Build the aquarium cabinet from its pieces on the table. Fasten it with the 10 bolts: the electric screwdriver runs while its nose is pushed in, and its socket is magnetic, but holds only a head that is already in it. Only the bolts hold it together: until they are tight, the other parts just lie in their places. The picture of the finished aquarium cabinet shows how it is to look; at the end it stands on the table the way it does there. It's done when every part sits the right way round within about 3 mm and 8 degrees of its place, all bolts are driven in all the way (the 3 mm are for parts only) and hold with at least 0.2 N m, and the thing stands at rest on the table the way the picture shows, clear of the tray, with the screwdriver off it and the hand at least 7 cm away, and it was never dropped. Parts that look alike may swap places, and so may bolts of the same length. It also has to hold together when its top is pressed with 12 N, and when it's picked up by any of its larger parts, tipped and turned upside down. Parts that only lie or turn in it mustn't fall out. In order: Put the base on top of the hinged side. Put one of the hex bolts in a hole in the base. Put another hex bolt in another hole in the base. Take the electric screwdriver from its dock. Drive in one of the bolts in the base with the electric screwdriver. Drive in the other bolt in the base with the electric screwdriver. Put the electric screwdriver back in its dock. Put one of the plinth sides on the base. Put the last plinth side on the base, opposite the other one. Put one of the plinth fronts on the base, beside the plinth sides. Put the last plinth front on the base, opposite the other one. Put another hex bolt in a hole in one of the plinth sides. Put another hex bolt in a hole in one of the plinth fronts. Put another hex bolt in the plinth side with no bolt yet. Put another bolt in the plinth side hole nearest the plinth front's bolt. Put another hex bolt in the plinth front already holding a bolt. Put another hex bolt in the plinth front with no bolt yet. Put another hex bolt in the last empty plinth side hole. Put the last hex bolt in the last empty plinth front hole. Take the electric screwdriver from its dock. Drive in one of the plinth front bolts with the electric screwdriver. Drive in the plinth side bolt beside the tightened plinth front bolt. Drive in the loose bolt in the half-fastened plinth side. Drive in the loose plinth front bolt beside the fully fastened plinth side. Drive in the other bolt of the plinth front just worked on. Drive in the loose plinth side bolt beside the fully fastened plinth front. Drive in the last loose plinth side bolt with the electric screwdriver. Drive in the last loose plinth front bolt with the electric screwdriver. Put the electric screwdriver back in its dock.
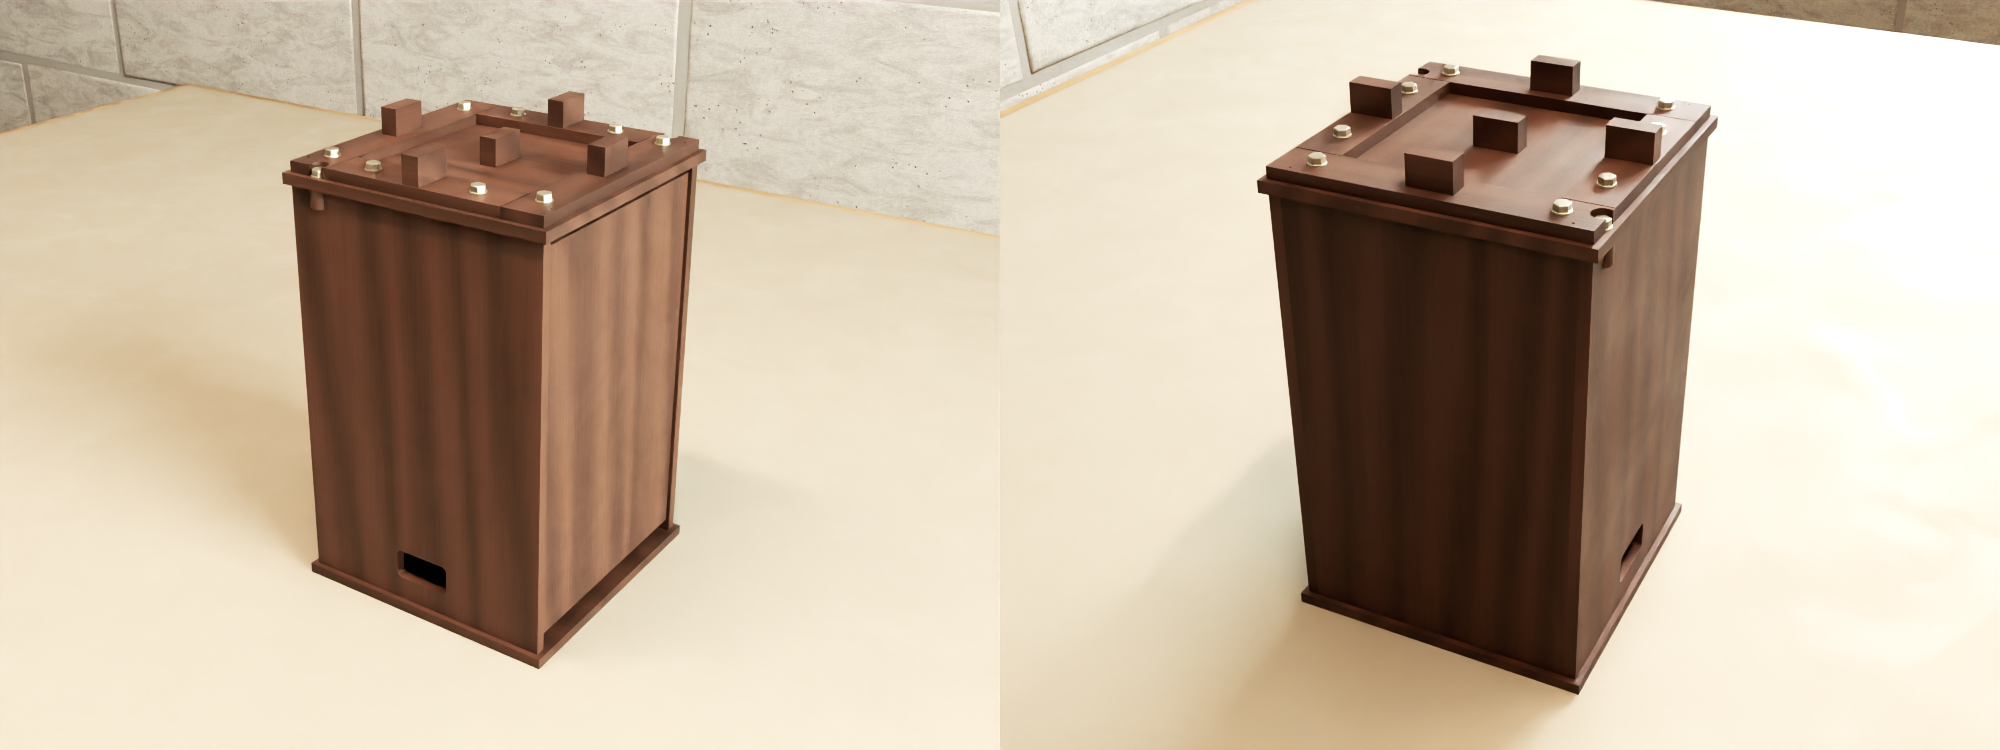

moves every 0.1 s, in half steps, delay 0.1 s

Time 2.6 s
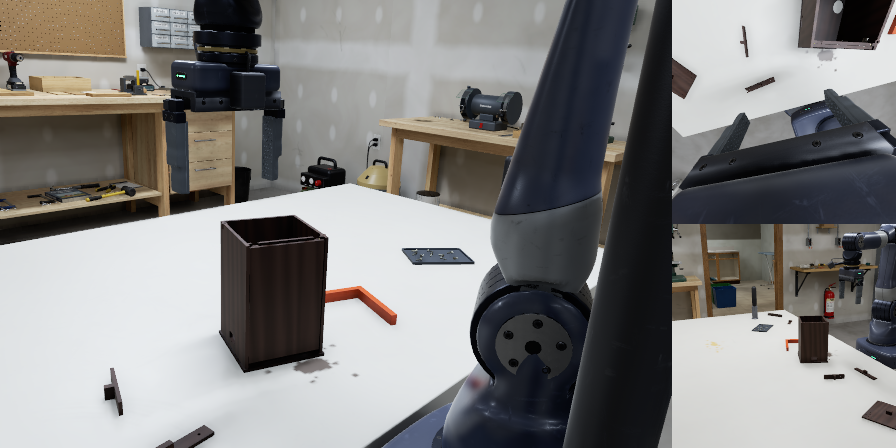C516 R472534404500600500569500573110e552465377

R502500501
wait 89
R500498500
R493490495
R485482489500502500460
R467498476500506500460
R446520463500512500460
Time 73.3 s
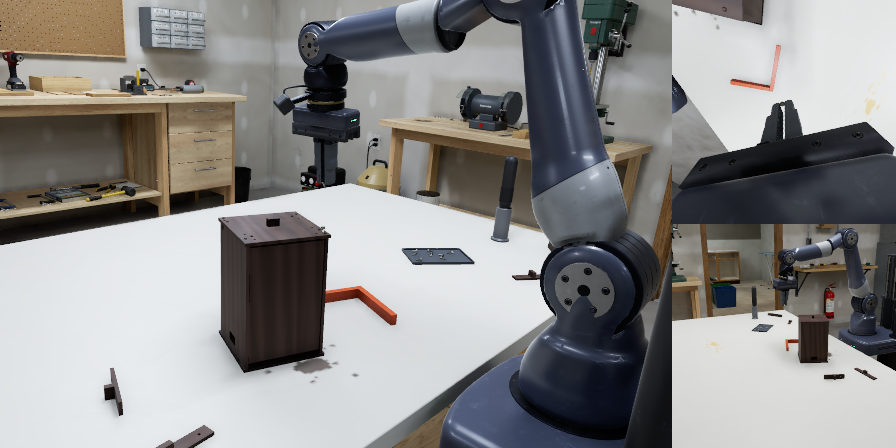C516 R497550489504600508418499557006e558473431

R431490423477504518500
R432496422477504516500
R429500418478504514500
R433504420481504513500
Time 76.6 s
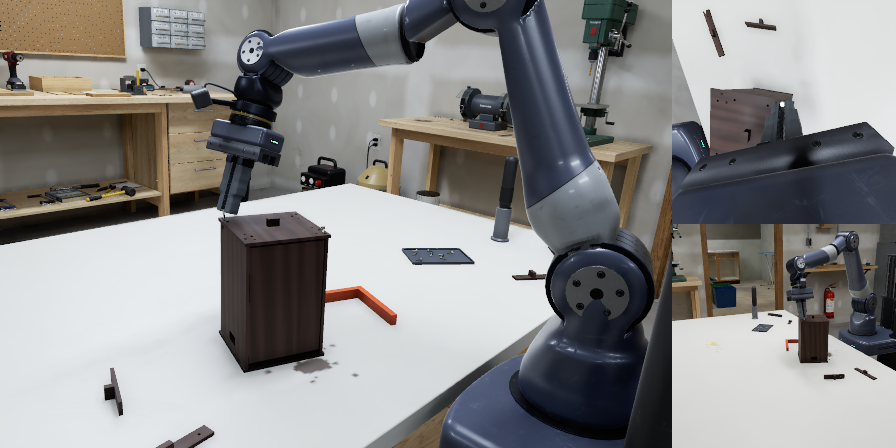C516 R463555451479595476421498561006e547476428

R502502501
R502502501
R502504501
hold
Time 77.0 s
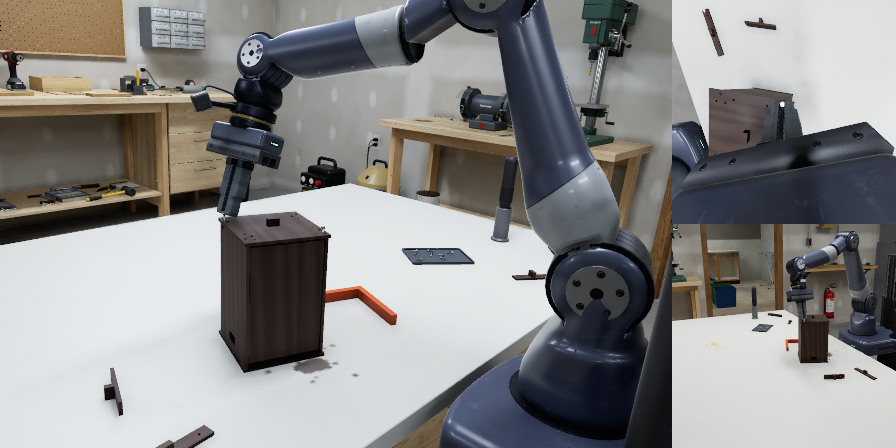C516 R463556451479595476421498561006e547476428

R502502501
R503502499
hold
hold
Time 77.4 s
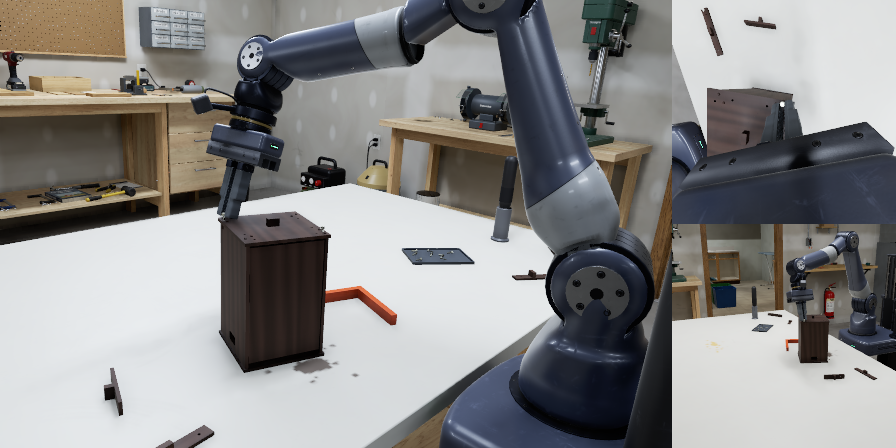C516 R463557451479595476421498561006e547476428

R502498501
hold
hold
R502498501500500500514
R502498501500500500506
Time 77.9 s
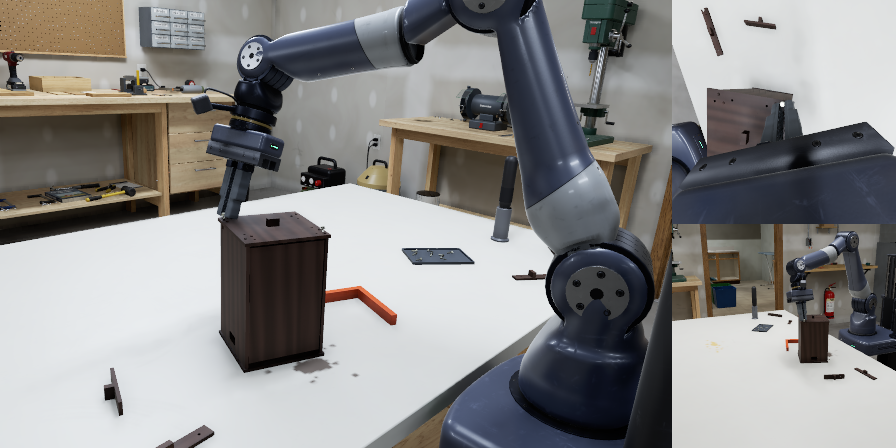C516 R463557451479595476421498561006e547476428

hold
hold
hold
hold
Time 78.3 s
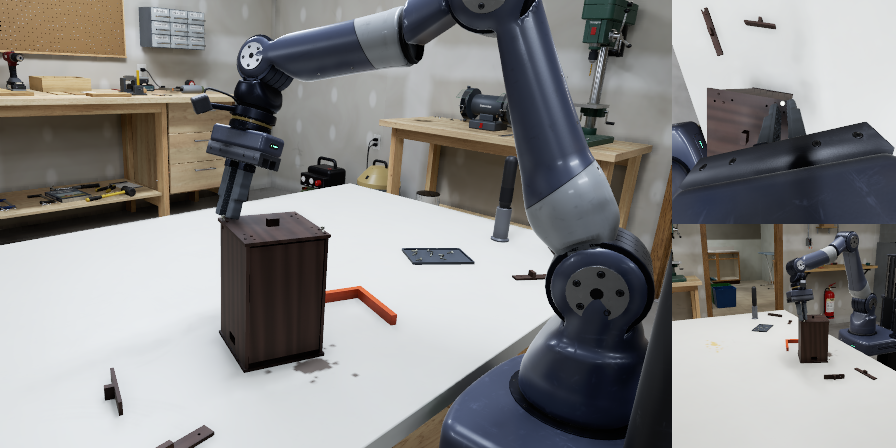C516 R463557451479595476421498561012e547476428

R503496499
R503490499
R503484499
R502478501
R502478501
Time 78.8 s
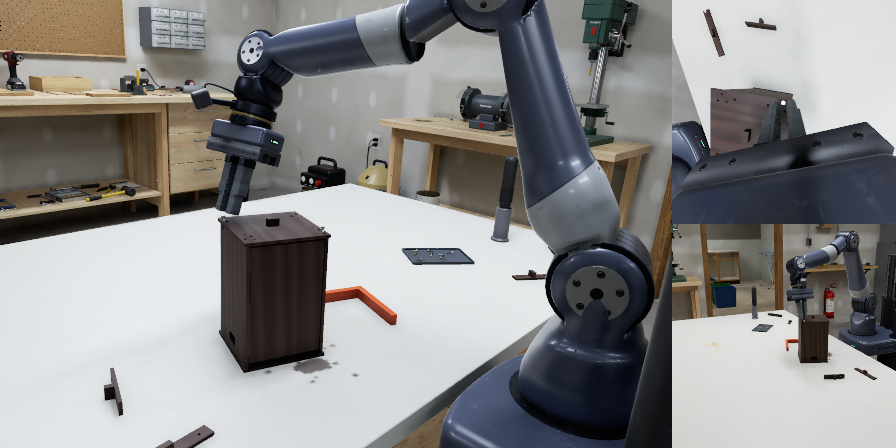C516 R463555451479595476421498561012e547476427

R502486501
hold
hold
R503498499
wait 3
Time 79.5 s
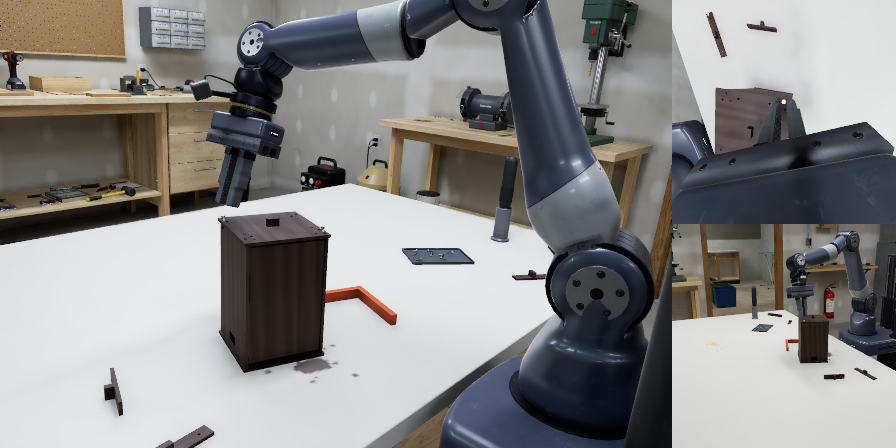C516 R463552451479595476421498561012e548475427

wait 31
R502494501
R502484501
R502472501
R503462499
R503460499
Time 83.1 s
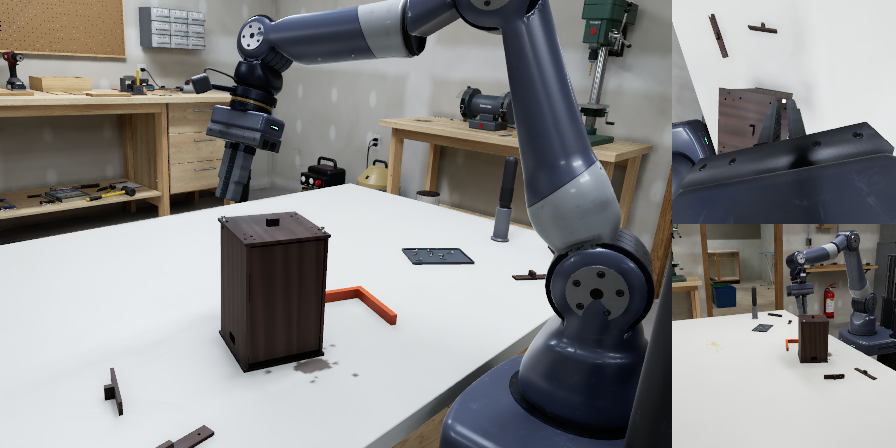C516 R463549451479595476421498561012e548475427

R502468501
R504478502
hold
hold
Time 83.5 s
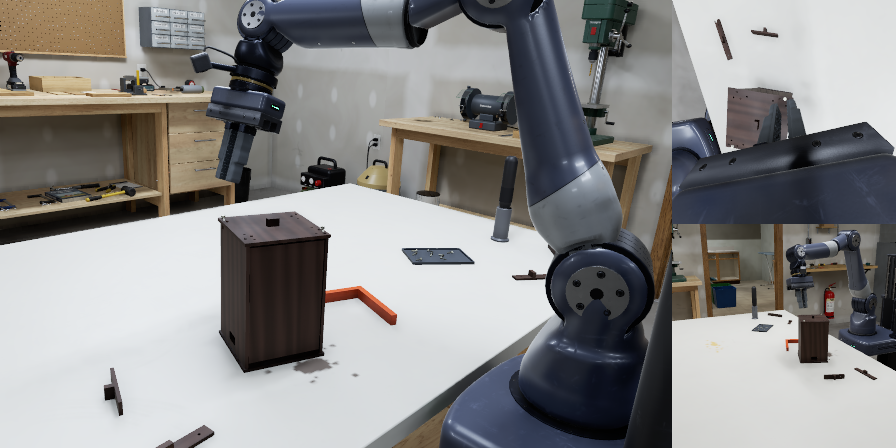C516 R463543451479595476421498561012e549475426

hold
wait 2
B500499500
B500492500
R502498501 B500480500
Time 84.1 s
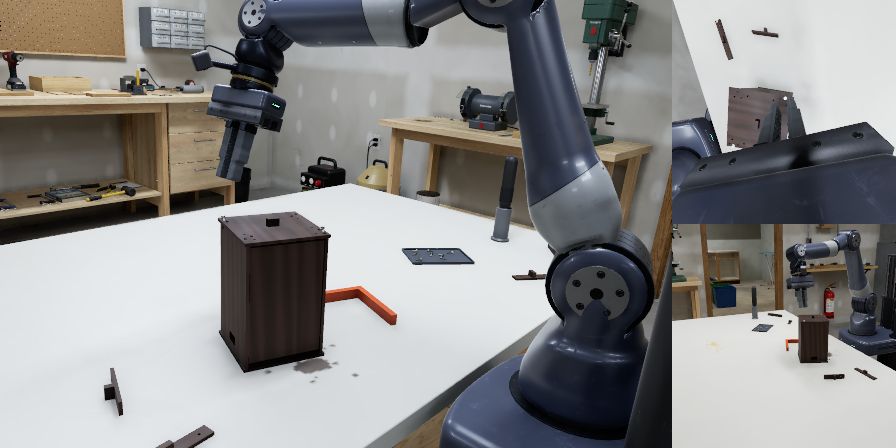C516 R463543451479595476421498561012e550475427

B500467500
B500457500
B500447500
B499441499
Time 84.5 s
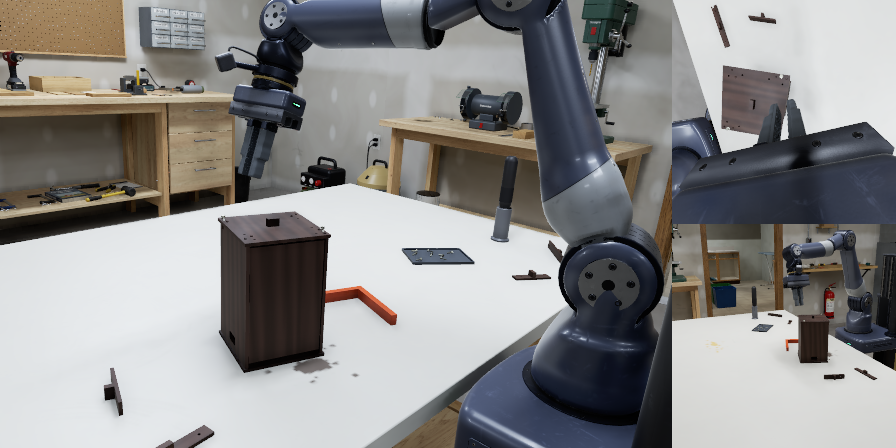C516 R472543460479595476421498561012e558475436

B499437499
B500436499
B500435500
B500440500
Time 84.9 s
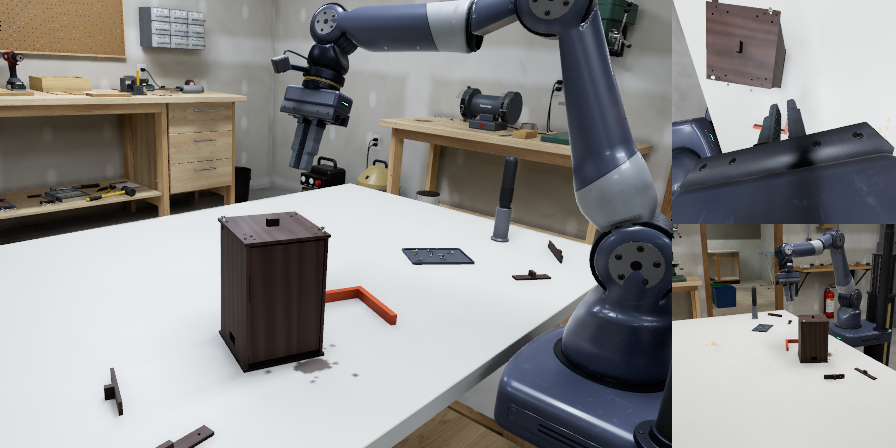C516 R490543480479595476421498561012e577475455

B499447500
B499456499
B500466499
B500478500
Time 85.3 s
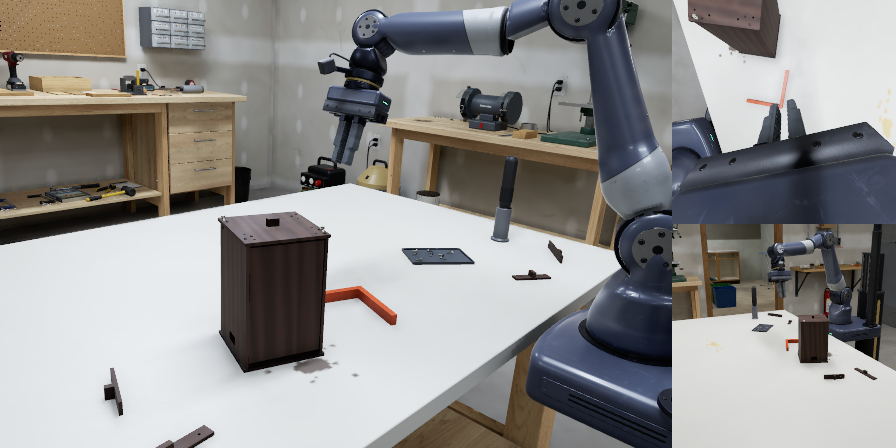C516 R507542497479595476421498561012e593475472

B500490500
hold
hold
hold
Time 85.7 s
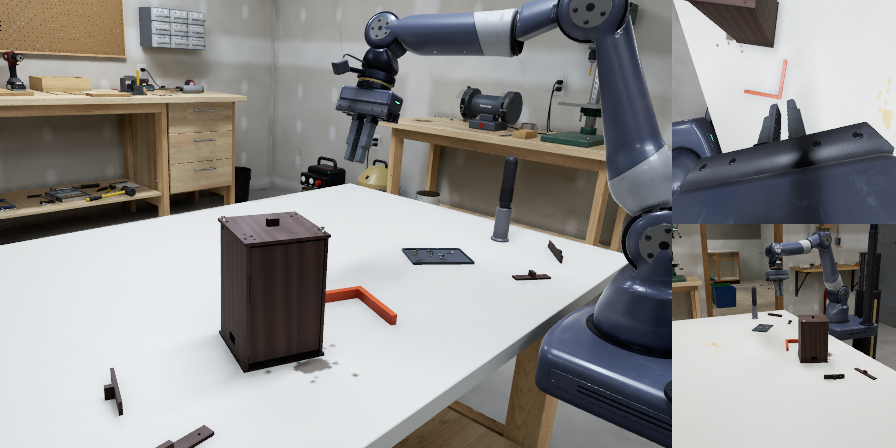C516 R511543501479595476421498561012e597475476

hold
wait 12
R508498506500500500540
R520494515500500500540
R535492531500500500540
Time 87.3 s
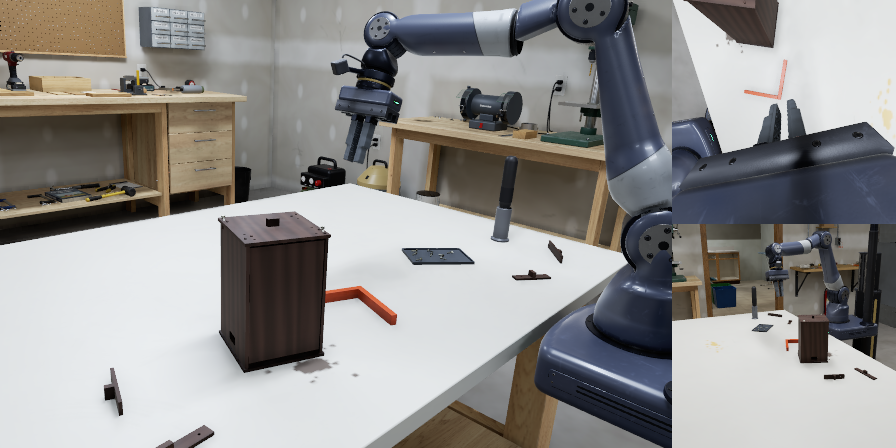C516 R511543501479595476421498561012e597475476

R550494546503502499534
R562496558503502497500
R571498567504502495500
R576500571504502495500
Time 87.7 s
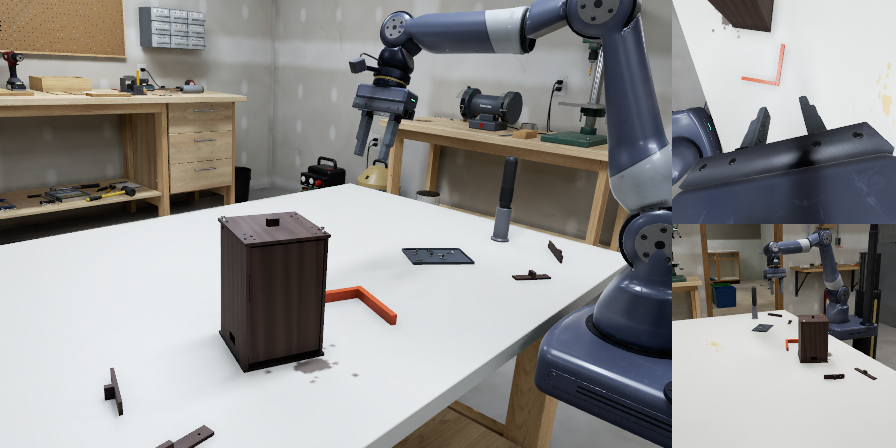C516 R521541511480595478421498562049e602473478

R578500572504502495500
R578498572506502496500
R576500571507502494500
R576500571507502494500
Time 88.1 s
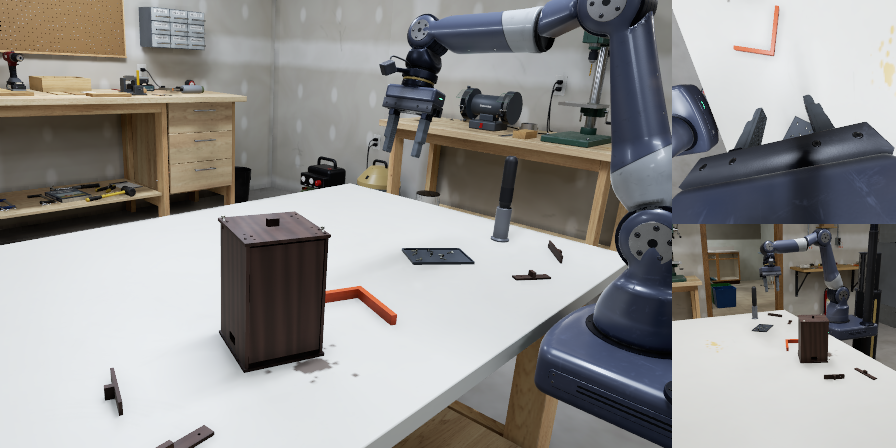C516 R537541526482597481422498563056e608472480

R576502571505502493500
R577502569505502493500
R577502567507502494500
R577500567507502494500
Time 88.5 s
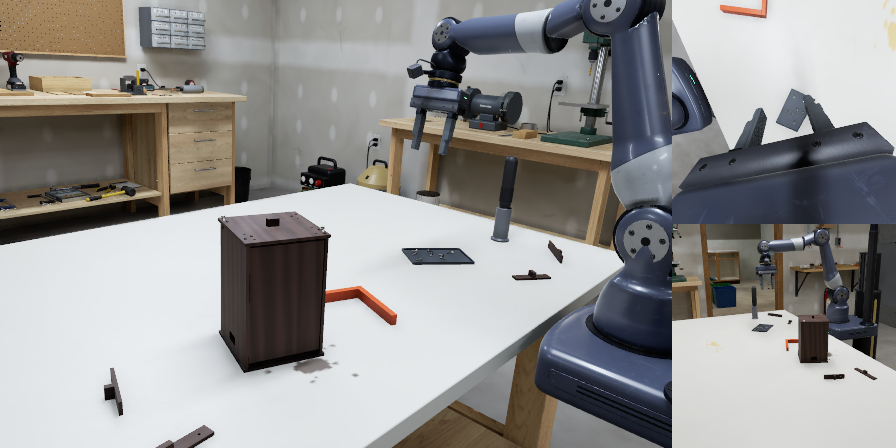C516 R553542541486598485423499564056e612472484

R576500571507504494500
R575500573507504494500
R575500573506502492500
R575500568506502492500
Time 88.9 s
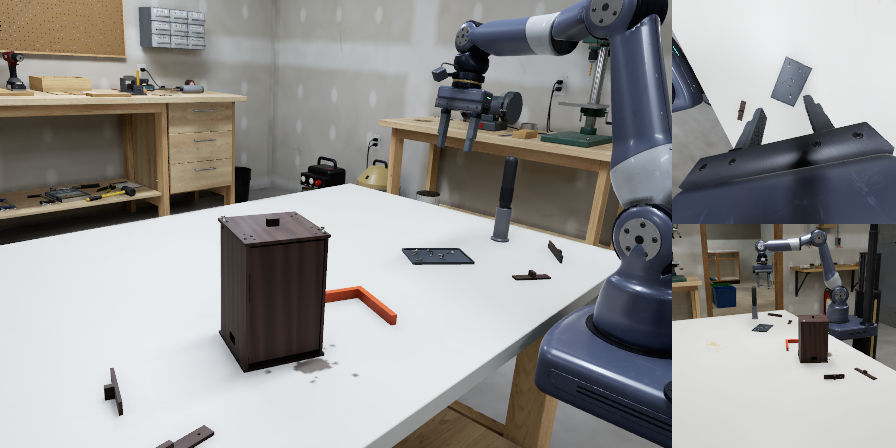C516 R570542557489599490425499566056e616473489

R573500567507504494500
R573498567507504494500
R575498573505502493500
R577498573505502493500
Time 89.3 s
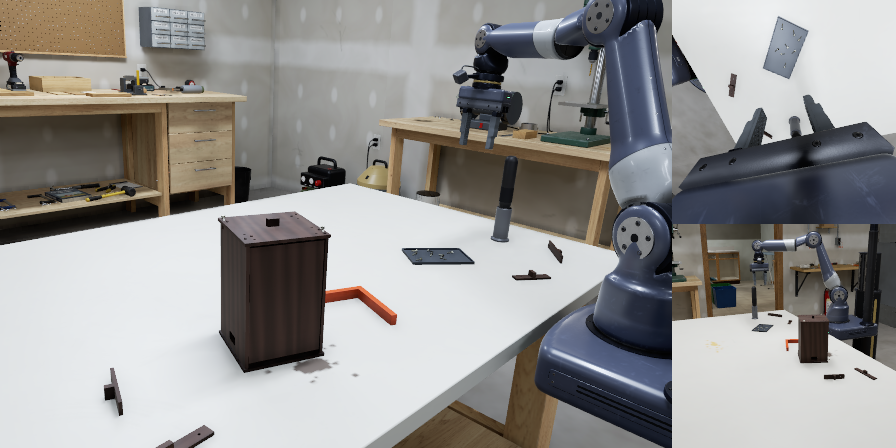C516 R585542572494600494426499567056e618475496

R574500570506502496500
R574502566506502496500
R574506566504502495500
R565506560504502495500
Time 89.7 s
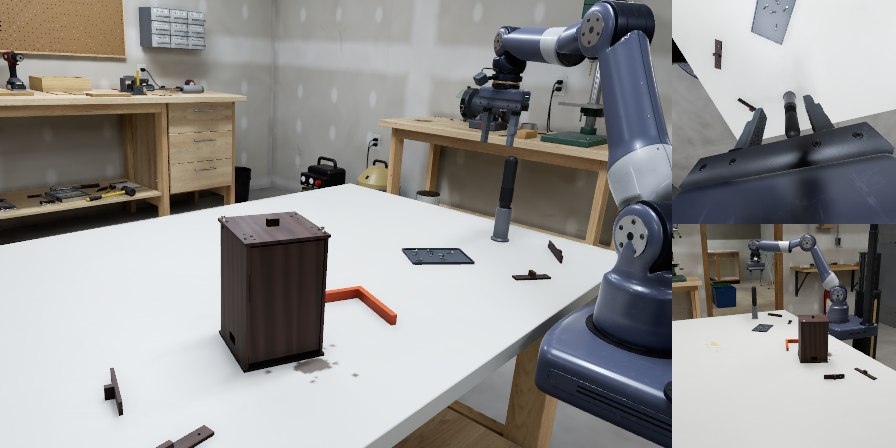C516 R602542587497600497427500568056e622480506

R556508551
R544510539503502497500
R528516526
R517514512
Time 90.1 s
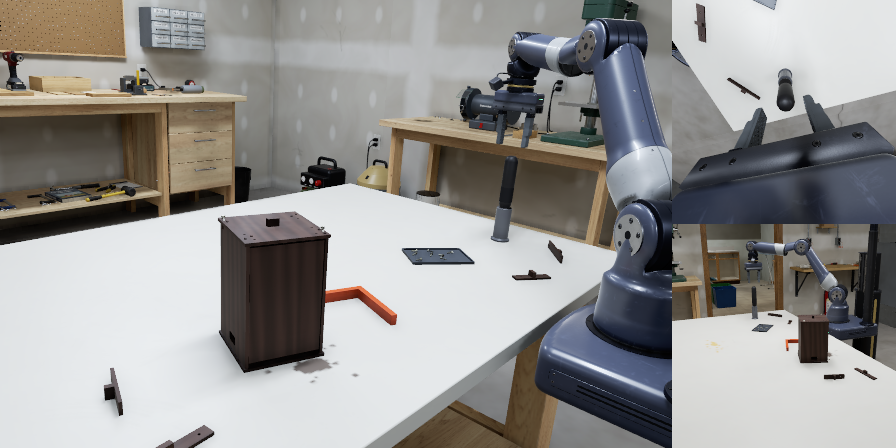C516 R614544599500600499428500569056e625486515

R507508503
hold
hold
hold
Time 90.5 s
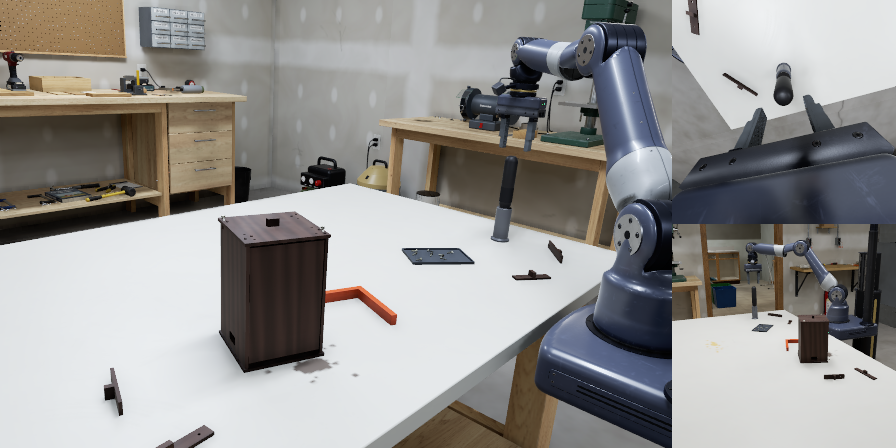C516 R616546601500600500428500569056e626487517

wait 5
R499504497
R495512496
R493524495
R495536496
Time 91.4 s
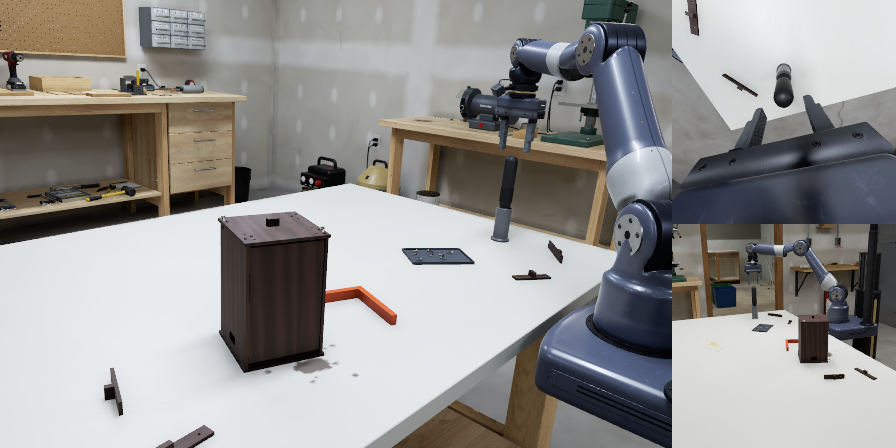C516 R616548600500600500428500569056e625487516

R498548495
R499556497
R501556498
R501554498
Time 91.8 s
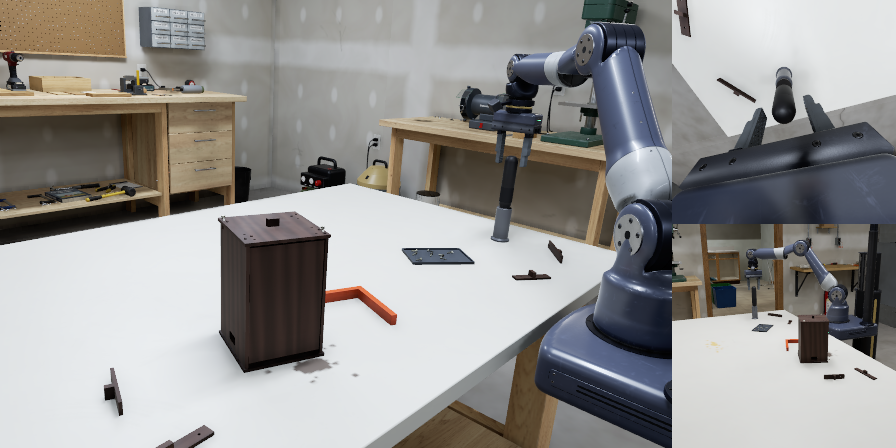C516 R615558600500600500428500569056e625488517

R501546498
R501538498
R501530498
R501520498
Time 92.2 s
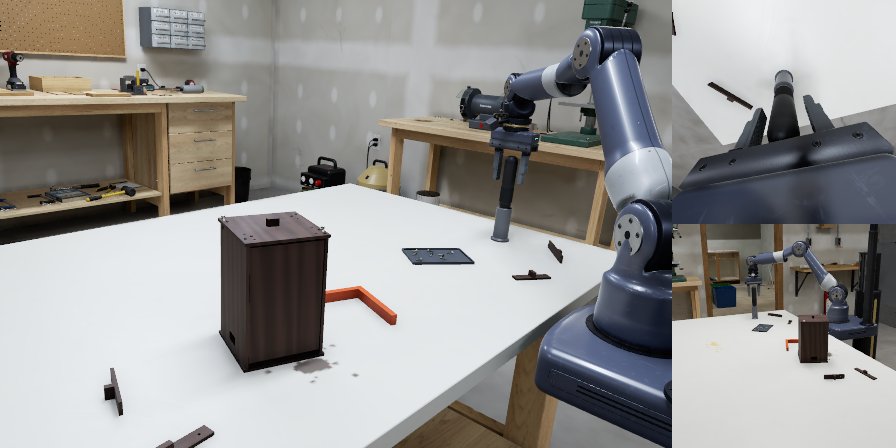C516 R615568600500600500428500569056e625489518

R501510498500500500460
R500504500500500500460
R500500500500500500460
R501498498500500500460
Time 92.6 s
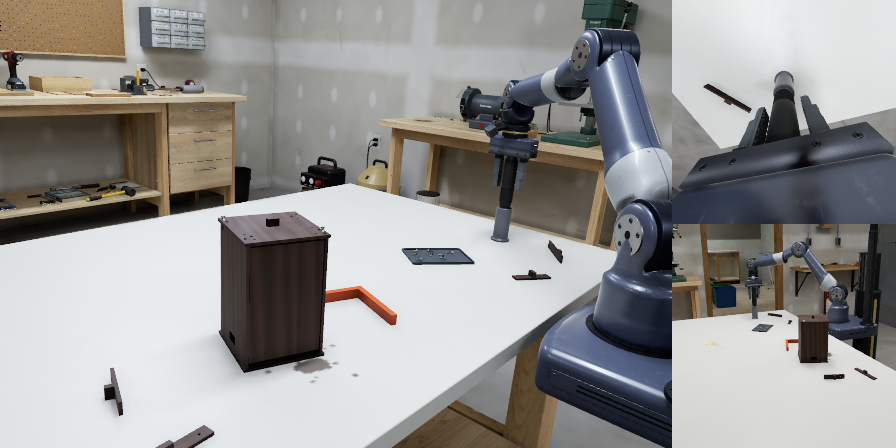C516 R615572600500600500428500569044e625490519

R501498498500500500465
hold
hold
hold
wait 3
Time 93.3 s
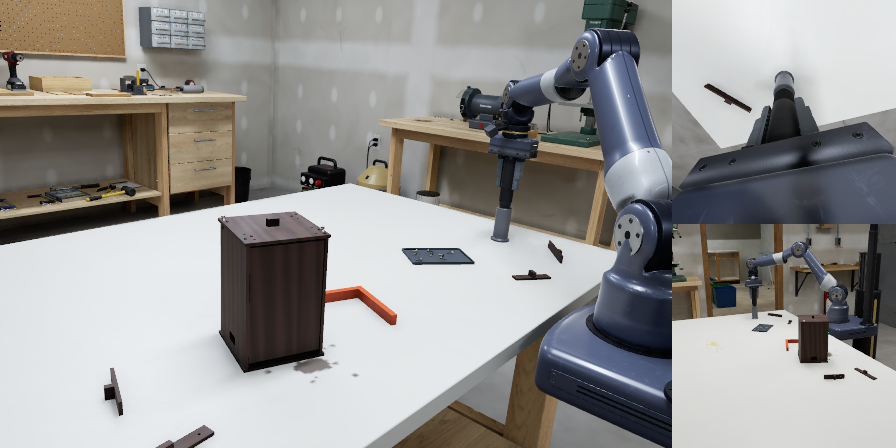C516 R615572600500600499428501569033e625490519

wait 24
R498492499
R498478499
R498454499
R499428497
R501414498
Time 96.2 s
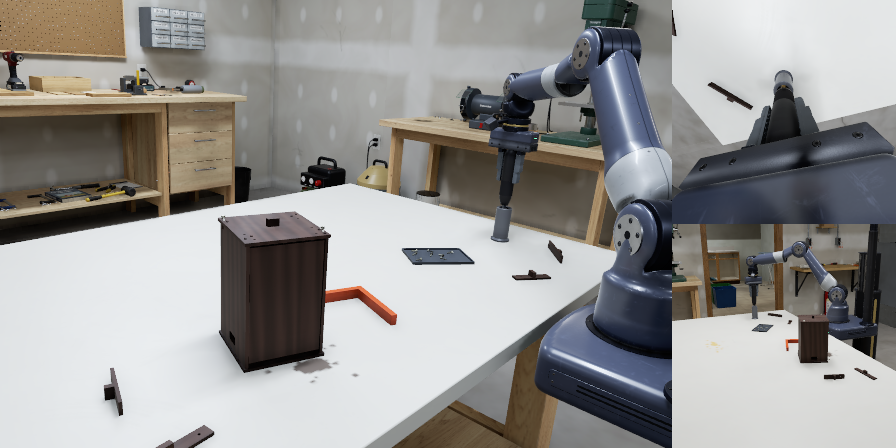C516 R615565600500600500428500569033e625489518

R503410499
R503418499
R503434497
R502450496
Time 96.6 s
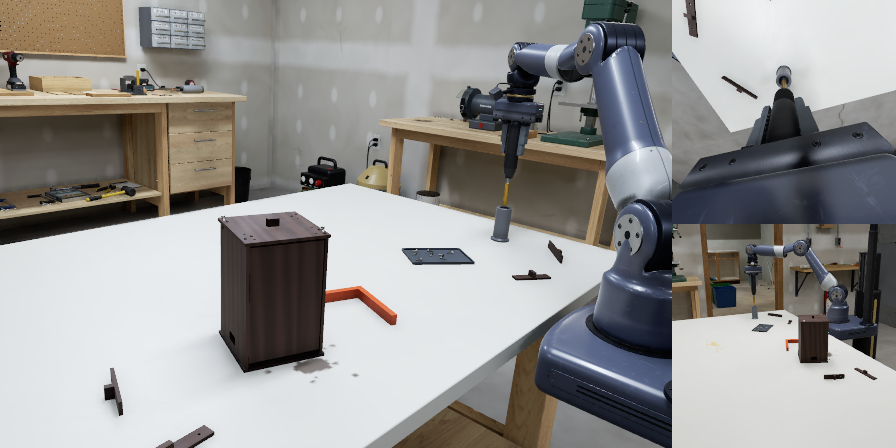C516 R615548600500600500428500569033e625487516

R501466498
R501476498
R501488498
hold
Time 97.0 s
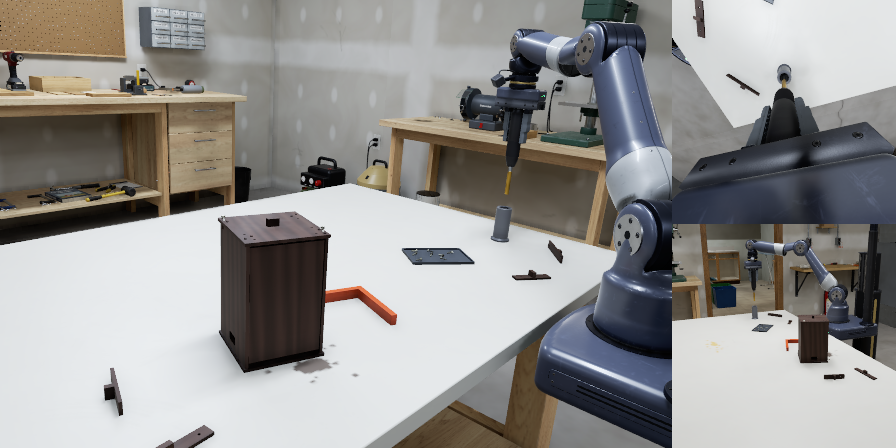C516 R615542600500600500428500569033e625487516

hold
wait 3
B500504500
B500512500
B500522500
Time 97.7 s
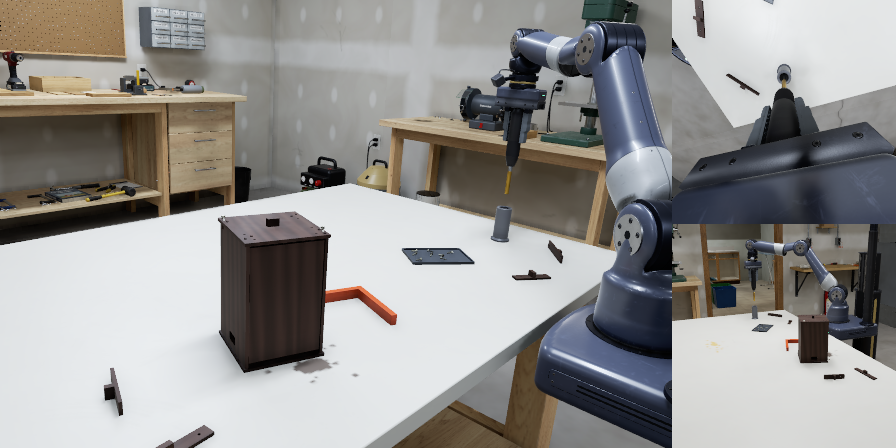C516 R615542600500600500428500569033e625487516

B500531500
B500540500
B500548500
B500554500
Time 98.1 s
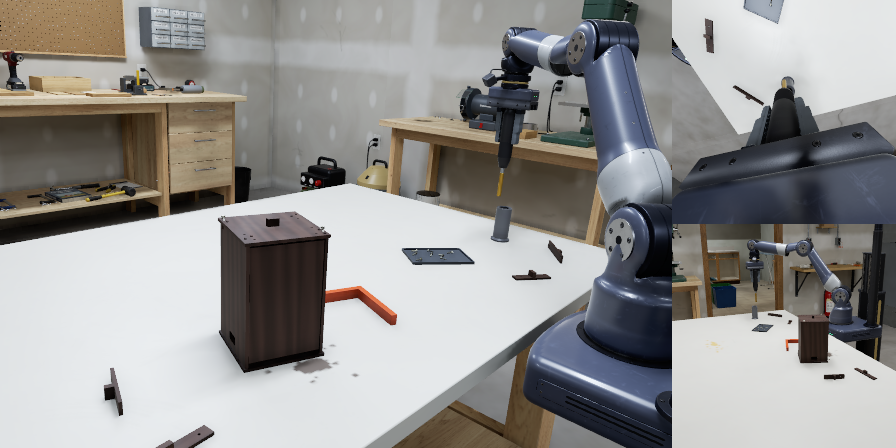C516 R606542590500600500428500569033e616487507

B501559500
B501564500
B500568500
B500570500
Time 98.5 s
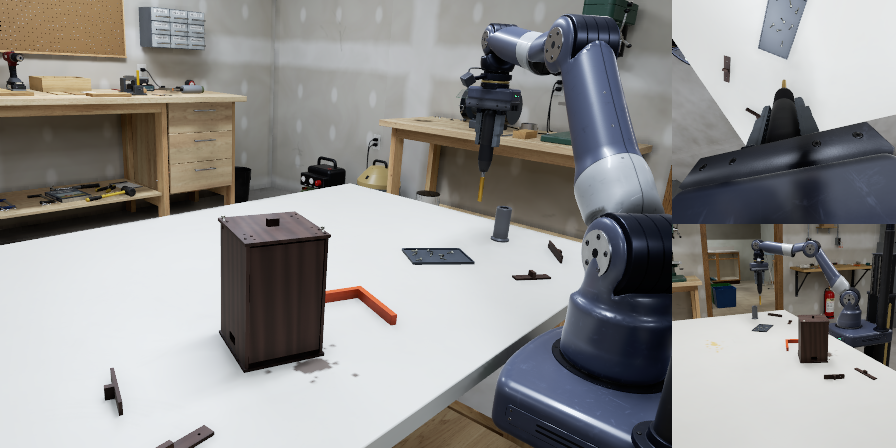C516 R589542573500600500428500569033e599487489

B500568501
B500568500
B500567500
B500563500
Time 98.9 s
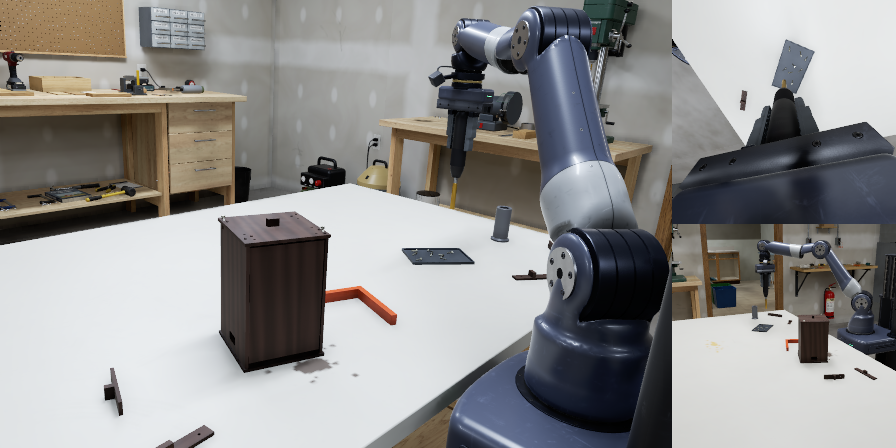C516 R568542551500600500428500569033e578487467

B500558500
B500551500
B500545500
B501537500
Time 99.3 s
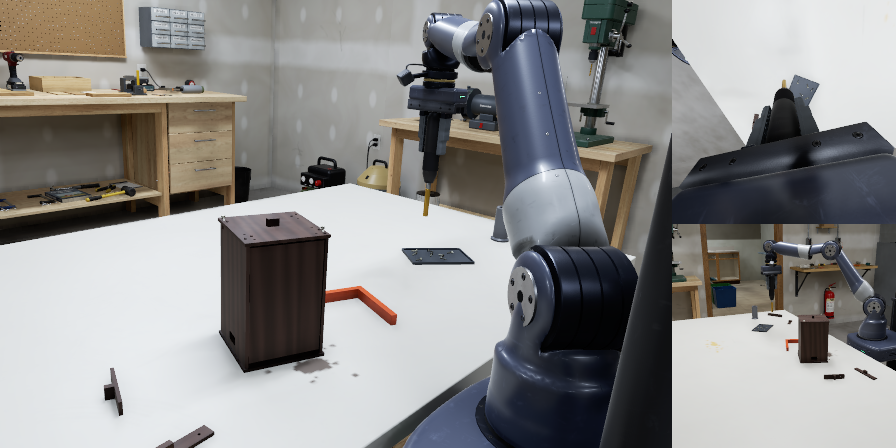C516 R550542532500600500428500569033e561487449

B501528500
B500519500
B500509500
hold
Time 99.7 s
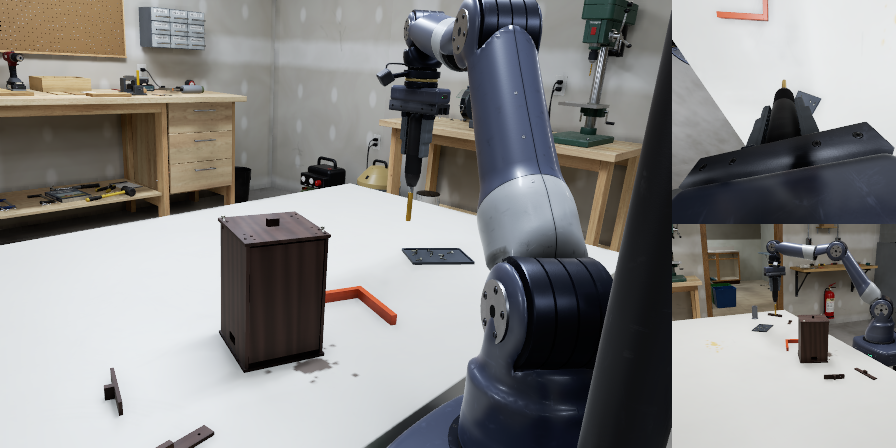C516 R541542523500600500428500569033e551487439

hold
hold
hold
hold
hold
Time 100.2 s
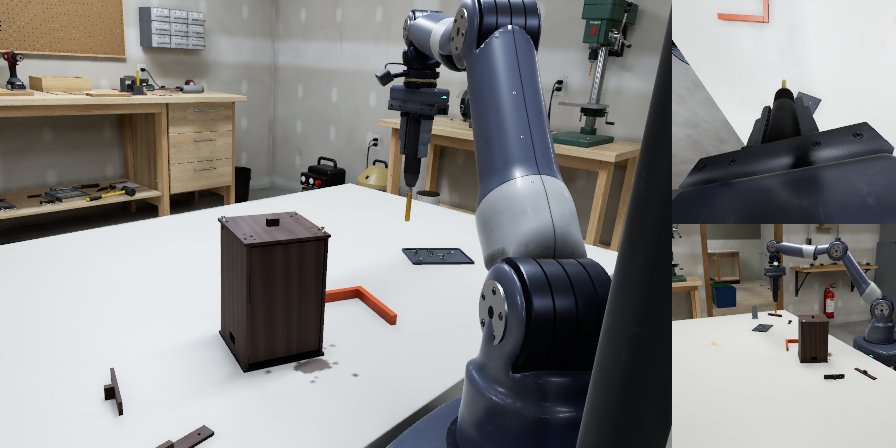C516 R541542523500600500428500569033e551487439

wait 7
R495490487
R486482472
R474474451
R464472434
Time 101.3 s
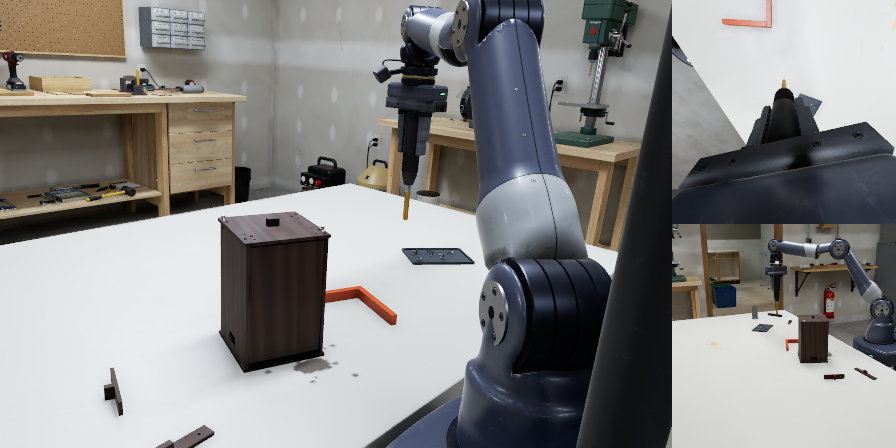C516 R539540519500600500428500569033e551485437

R456468417
R454466407
R452468406
R452470406
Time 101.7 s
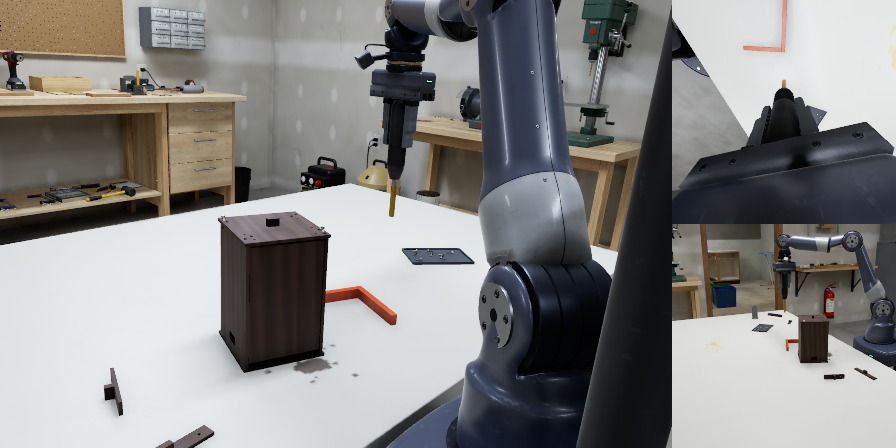C516 R529534501500600500428500569033e549476421

R453468409
R454466412
R453466409
R453466409
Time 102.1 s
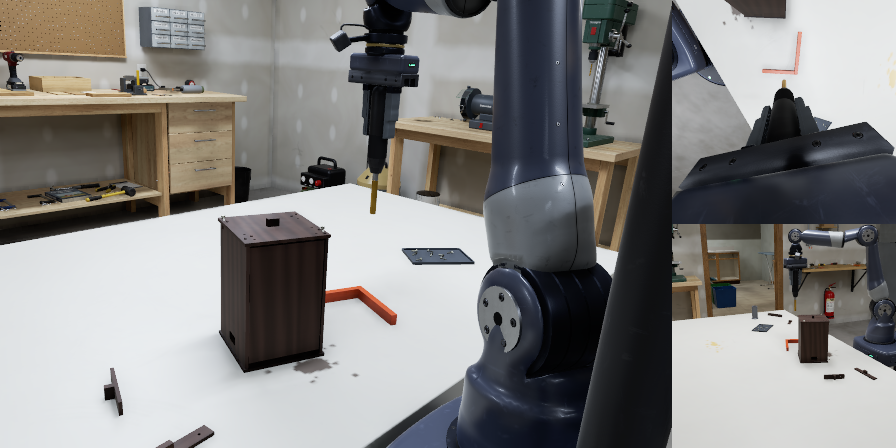C516 R519527482500600500428500569033e549469405

R451466408
R449466407
R451468408
R454470407
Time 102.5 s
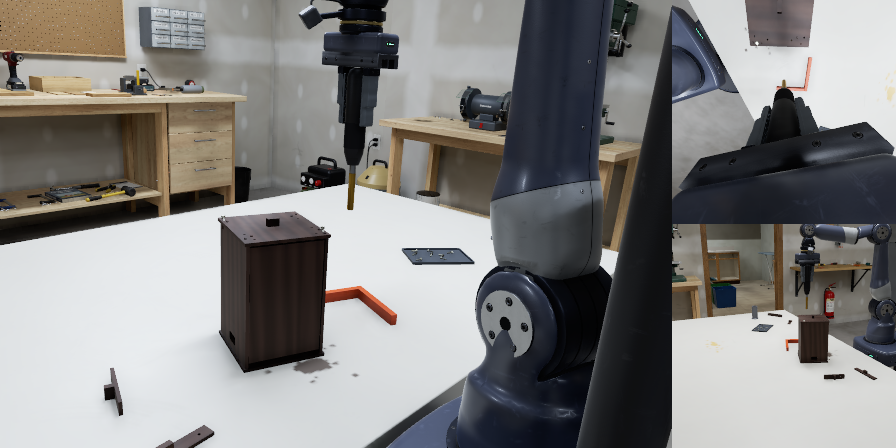C516 R508521462500600500428500569033e552466391

R459476414
R464482427
R474492449
R483498464
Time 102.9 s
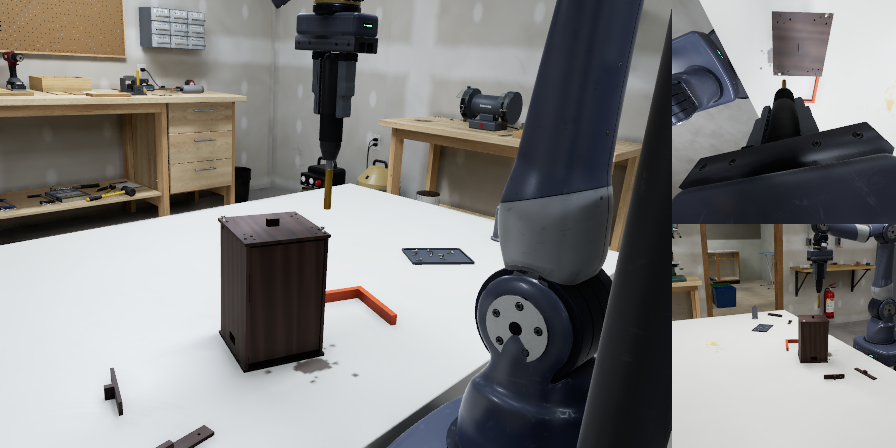C516 R499517445500600500428500569033e556466383

R491500481
hold
hold
hold
hold
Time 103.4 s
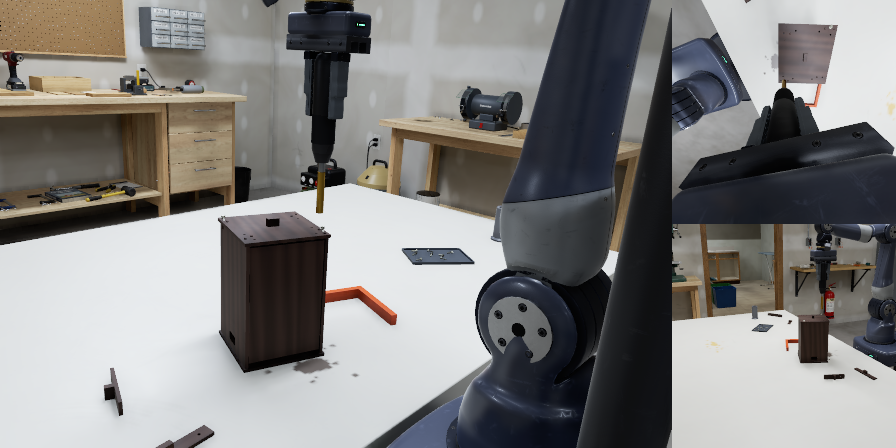C516 R497517441500600500428500569033e557465382

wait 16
R502498501
R504504502
R505510502
R507514503
R507514505
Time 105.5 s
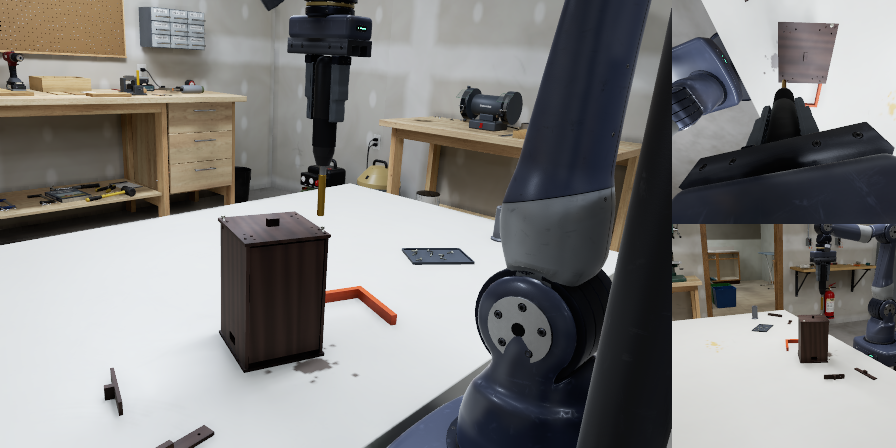C516 R498518441500600500428500569033e557465382

R505512502
R504510502
R502506501
R502504501
